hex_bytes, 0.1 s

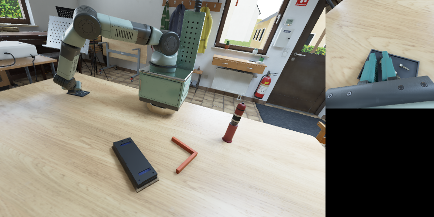R -522 432 916, -22 56 80, 96 0 27, 14. Camera 458, 6 49 87, 99 -12 0

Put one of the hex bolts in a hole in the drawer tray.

7F57FB80B800800800D9B
